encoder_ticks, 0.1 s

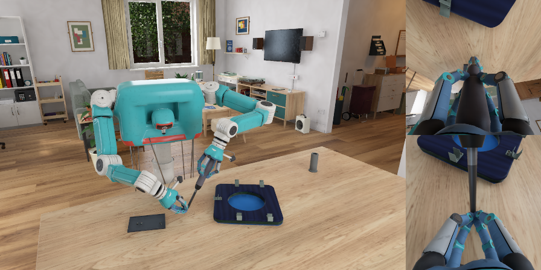R joints 32 4 -23 74 56 -77 68, 468 9 44, -1 70 -72, 77 -45 -45, 0, tips 0 -4 123, 4 0 123, 0 6 124, -6 0 124. L joints 62 52 -64 108 -96 59 107, 451 103 182, 10 -51 -86, 75 60 -27, 22, tips 0 17 122, 18 0 122, 0 -18 122, -17 0 122. Torso joints 476. Base. Camera 1447 -210 703, -91 28 -32, 30 95 -2
2415,2099,1792,2886,2681,1174,2820,0,0,-4,123,4,0,123,0,6,124,-6,0,124,2755,2639,1324,3278,959,2719,3266,22,0,17,122,18,0,122,0,-18,122,-17,0,122,476,0,0,2048

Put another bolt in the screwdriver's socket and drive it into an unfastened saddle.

2415,2099,1792,2887,2681,1174,2821,0,0,21,103,-28,0,92,0,-30,91,29,0,91,2756,2641,1323,3275,966,2714,3121,7,0,-13,99,-24,-4,83,0,25,79,25,-4,83,476,0,0,2048
